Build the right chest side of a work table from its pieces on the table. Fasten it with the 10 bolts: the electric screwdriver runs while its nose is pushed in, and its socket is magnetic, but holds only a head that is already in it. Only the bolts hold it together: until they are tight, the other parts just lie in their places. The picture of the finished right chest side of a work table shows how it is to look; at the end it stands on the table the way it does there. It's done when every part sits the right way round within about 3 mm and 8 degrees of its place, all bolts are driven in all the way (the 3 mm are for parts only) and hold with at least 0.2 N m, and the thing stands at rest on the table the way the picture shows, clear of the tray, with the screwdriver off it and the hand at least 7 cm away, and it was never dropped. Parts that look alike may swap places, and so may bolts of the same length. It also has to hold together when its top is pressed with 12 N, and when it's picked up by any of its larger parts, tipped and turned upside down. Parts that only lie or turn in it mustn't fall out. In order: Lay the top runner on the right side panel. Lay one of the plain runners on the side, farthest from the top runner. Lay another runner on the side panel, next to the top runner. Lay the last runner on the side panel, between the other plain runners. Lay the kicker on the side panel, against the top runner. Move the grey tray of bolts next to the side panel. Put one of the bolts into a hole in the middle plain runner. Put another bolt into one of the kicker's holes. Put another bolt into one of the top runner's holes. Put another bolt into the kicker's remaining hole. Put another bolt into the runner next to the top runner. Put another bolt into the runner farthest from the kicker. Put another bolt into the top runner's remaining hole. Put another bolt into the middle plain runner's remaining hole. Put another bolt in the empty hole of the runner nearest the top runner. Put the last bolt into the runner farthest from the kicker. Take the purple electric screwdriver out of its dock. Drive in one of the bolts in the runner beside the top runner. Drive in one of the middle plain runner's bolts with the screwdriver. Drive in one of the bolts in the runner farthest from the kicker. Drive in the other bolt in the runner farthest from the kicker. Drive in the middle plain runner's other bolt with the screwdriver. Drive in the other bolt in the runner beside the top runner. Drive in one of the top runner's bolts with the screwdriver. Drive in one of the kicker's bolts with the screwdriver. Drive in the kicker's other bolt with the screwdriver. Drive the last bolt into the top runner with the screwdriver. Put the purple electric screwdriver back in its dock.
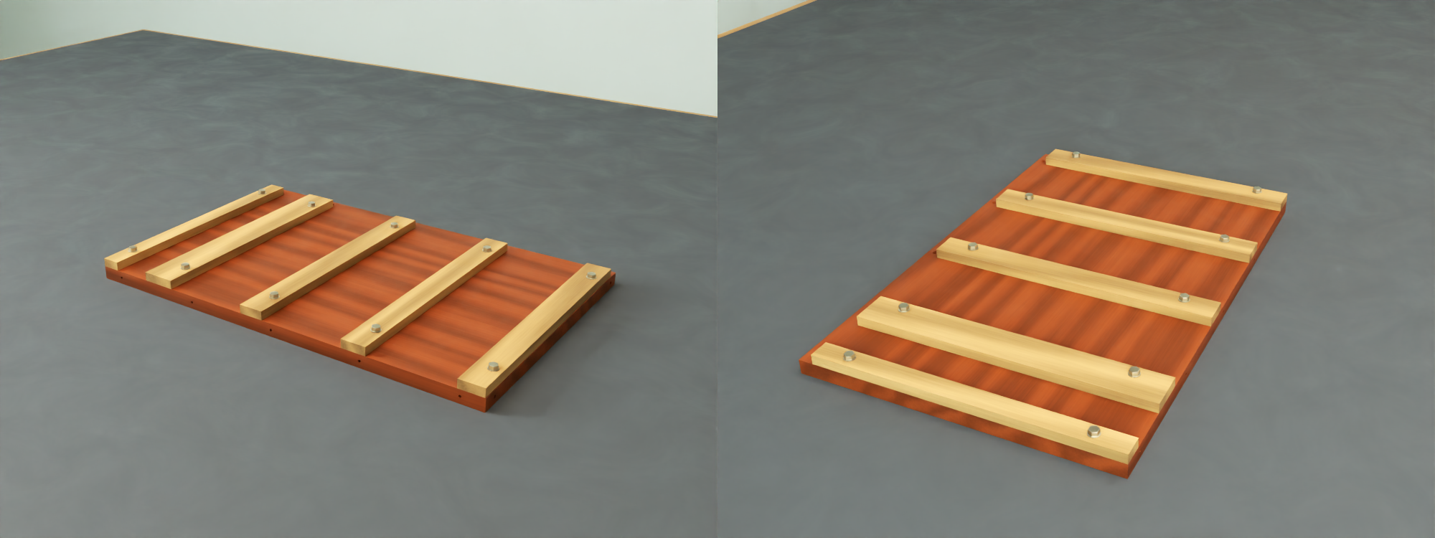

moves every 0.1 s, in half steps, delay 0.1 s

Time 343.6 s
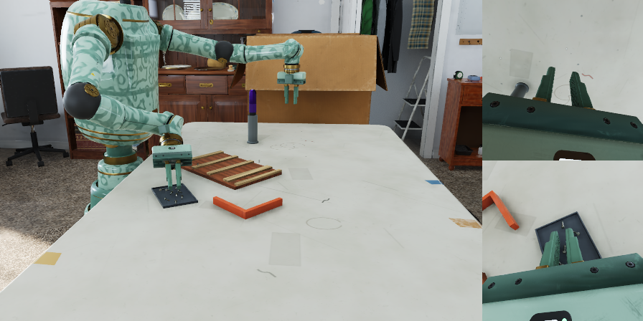C518 R457608520515562423402501481012e402547515 L557581696501600498592498462026e485529713

R500500500
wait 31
R500502489
R504510472
R507516463502502499500
R507514465
